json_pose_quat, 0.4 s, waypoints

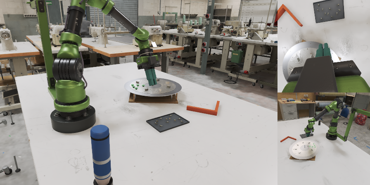R 363 -30 115, 1 -42 -91, -100 -1 0, 6. Camera -172 -743 401, 51 79 -35, 84 -54 1
{"arm": {"position": [0.363, -0.030, 0.115], "rotation": [0.149, 0.695, -0.686, 0.154], "gripper": 0.006}}

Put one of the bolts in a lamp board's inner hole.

{"arm": {"position": [0.408, 0.104, 0.103], "rotation": [0.027, 0.819, -0.571, 0.037], "gripper": 0.000}}
